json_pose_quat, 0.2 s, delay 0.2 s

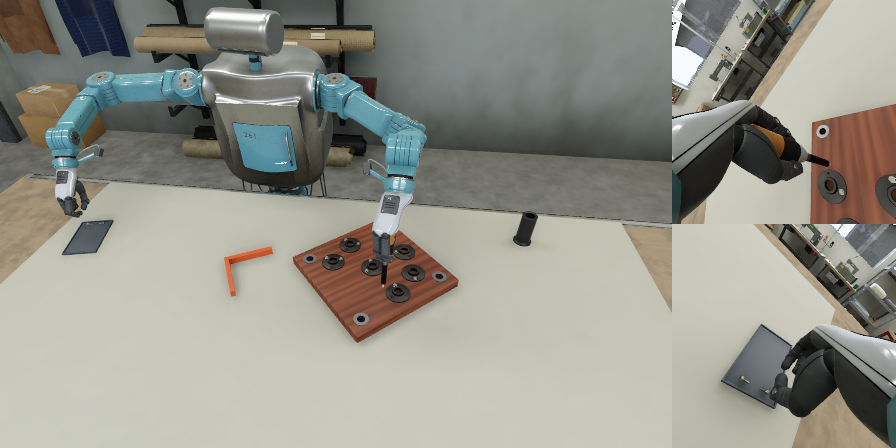R 520 -469 817, -2 6 -100, 99 14 -1, 1, tips 17 35 106, 18 59 108, 7 43 74. L 688 455 933, 3 10 -99, -98 20 -1, 20, tips 15 -22 125, 24 -60 126, 6 -55 126. Base. Camera 1351 481 1550, -76 -16 -63, -18 98 -3
{"right": {"position": [0.520, -0.469, 0.817], "rotation": [0.027, -0.655, -0.755, -0.019], "gripper": 0.001, "thumb": [0.017, 0.035, 0.106], "index": [0.018, 0.059, 0.108], "middle": [0.007, 0.043, 0.074]}, "left": {"position": [0.688, 0.455, 0.933], "rotation": [0.043, -0.634, 0.772, 0.029], "gripper": 0.020, "thumb": [0.015, -0.022, 0.125], "index": [0.024, -0.060, 0.126], "middle": [0.006, -0.055, 0.126]}, "base": [0.000, 0.000, 0.000]}

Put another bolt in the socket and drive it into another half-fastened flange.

{"right": {"position": [0.518, -0.481, 0.804], "rotation": [-0.002, -0.659, -0.752, -0.004], "middle": [0.006, 0.043, 0.074]}, "left": {"position": [0.692, 0.476, 0.910], "rotation": [0.045, -0.640, 0.767, 0.033], "gripper": 0.005, "thumb": [0.017, -0.034, 0.122], "index": [0.022, -0.050, 0.123], "middle": [0.006, -0.054, 0.125]}}
